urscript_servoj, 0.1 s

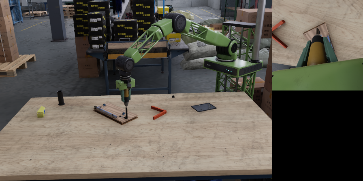R joints -5 63 57 -1 59 97, 1114 96 154, 0 -2 -100, 100 -2 1, 34. Torso joints 698. Base. Camera 1937 1465 845, -51 -78 -37, -83 56 -3
servoj([-0.0941, 1.1036, 0.9953, -0.0150, 1.0339, 1.6924])
rq_move(171)
set_torso([0.698])
set_base([0.000, 0.000, 0.0000])

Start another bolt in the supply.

servoj([-0.0918, 1.1058, 0.9888, -0.0111, 1.0464, 1.6883])
rq_move(196)
set_base([0.000, 0.000, 0.0001])
